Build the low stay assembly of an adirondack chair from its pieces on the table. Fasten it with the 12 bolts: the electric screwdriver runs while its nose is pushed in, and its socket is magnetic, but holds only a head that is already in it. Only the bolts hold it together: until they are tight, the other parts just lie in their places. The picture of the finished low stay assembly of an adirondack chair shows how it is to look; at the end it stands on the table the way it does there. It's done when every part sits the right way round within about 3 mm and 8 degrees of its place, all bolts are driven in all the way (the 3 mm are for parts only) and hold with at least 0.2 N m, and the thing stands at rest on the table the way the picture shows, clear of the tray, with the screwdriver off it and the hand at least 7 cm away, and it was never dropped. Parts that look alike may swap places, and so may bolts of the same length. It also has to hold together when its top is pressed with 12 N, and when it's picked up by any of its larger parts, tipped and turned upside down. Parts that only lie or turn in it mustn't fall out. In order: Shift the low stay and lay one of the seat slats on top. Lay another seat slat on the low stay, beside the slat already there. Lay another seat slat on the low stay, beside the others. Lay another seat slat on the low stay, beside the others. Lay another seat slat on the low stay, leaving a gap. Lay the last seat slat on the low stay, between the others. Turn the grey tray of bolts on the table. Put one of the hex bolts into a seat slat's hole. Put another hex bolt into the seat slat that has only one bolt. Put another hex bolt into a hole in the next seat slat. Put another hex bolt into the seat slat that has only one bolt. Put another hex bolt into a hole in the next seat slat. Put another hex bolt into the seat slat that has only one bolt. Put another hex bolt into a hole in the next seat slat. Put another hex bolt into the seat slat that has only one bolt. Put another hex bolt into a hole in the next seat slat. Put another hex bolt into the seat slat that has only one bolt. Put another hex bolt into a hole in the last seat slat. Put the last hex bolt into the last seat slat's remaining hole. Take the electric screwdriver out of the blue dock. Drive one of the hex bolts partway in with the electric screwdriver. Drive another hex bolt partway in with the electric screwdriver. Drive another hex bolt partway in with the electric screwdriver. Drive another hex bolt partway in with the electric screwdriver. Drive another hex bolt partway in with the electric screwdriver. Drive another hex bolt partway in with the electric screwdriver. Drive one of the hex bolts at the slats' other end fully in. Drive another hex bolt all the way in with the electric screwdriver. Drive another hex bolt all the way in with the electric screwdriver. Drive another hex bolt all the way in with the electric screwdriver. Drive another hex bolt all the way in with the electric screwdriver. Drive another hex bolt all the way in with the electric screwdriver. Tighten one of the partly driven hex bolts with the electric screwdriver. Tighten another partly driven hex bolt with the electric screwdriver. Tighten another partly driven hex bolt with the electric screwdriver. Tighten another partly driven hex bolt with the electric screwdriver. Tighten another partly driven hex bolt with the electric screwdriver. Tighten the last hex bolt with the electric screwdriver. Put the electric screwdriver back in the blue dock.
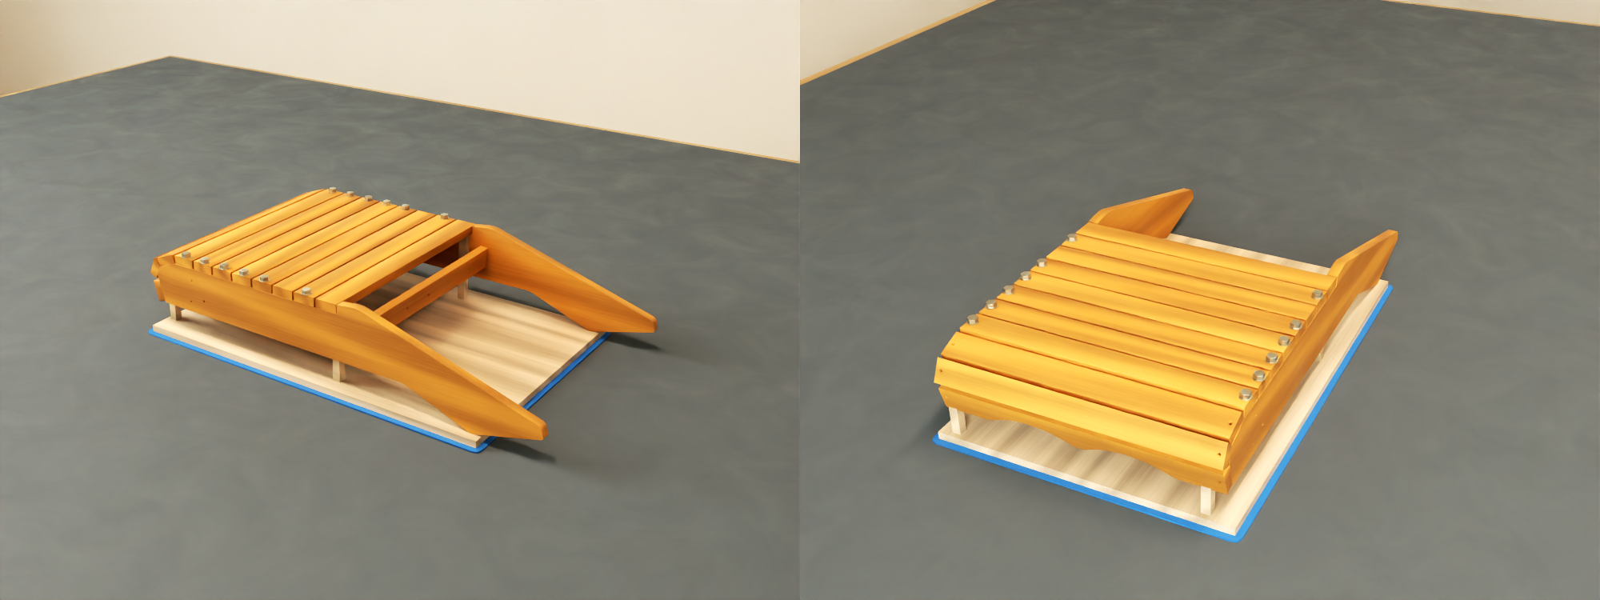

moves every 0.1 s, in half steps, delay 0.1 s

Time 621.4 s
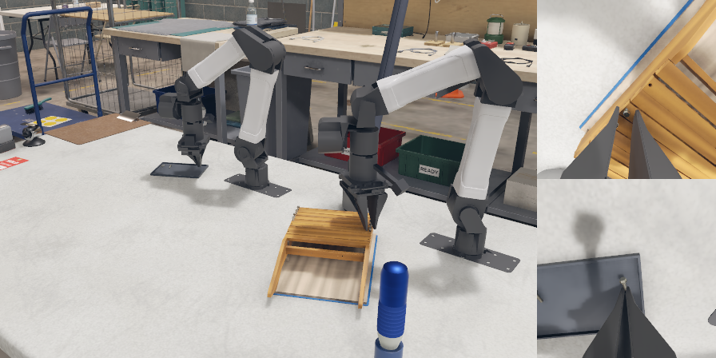C523 R445651642498600499599502485001 L550638510502600499403502475016

R493452354469582491500 L494466501503492514500
R502460339466588483500 L492464503503482512500
R509462330466590477500 L488462505501466512500
R517464329467588471500 L477460508500448518500
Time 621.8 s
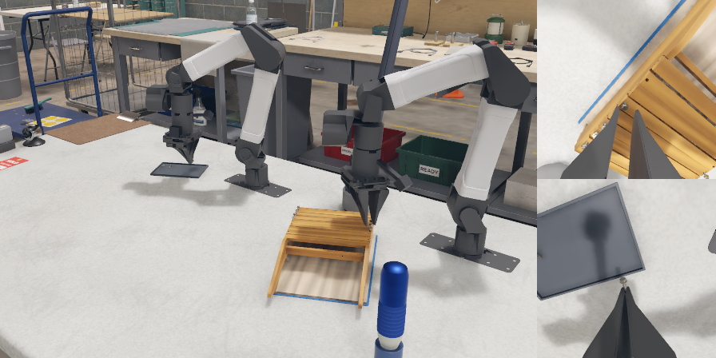C523 R441643623496599489591499459001 L549635510497600499404497472016

R527464332470584467500 L457466516503426528500
R537460333474580464500 L440474522506408536500
R545458335478578462500 L425478530510398541500
R556458336480576458500 L413480537515392547500
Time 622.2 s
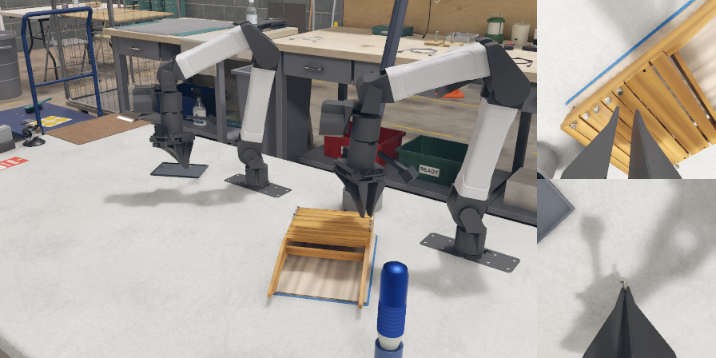C523 R443639601502597477574484435001 L546631512488599499416489447016

R562458339483574453500 L410478541521392548500
R569458344487572449500 L408476544525392550500
R575456348491570447500 L408472548531394549500
R581456351494568444500 L405470552535396551500
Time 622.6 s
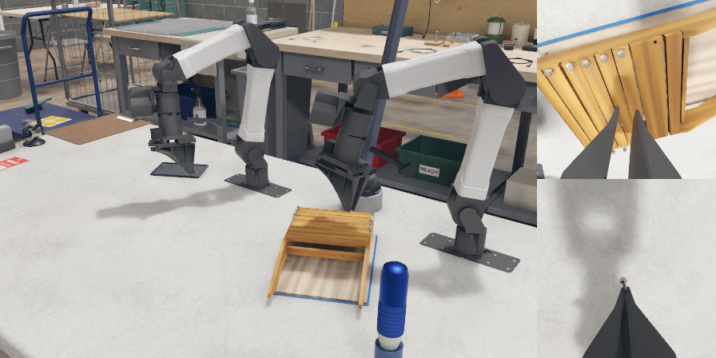C523 R449635583509595469555470422001 L538630516473596497445482418016

R585454353498566444500 L401470554541398550500
R588454354500566444500 L399470555545400550500
R594454360506564441500 L399476555549402547500
R599452365510562441500 L399480555553404545500
